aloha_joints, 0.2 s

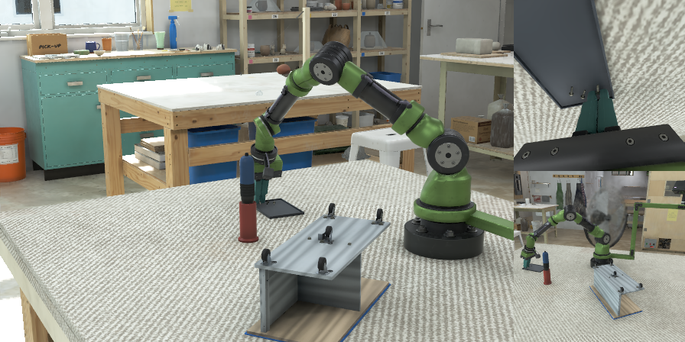R joints 39 50 -38 91 20 38 5, 183 -504 23, -6 -34 -94, 98 -18 0, 6. Camera 1087 1149 540, -46 -85 -23, -88 48 -2
[0.687, 0.865, -0.663, 1.592, 0.348, 0.660, 0.083, 0.06]

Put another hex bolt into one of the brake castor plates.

[0.688, 0.828, -0.651, 1.601, 0.347, 0.670, 0.064, 0.00]
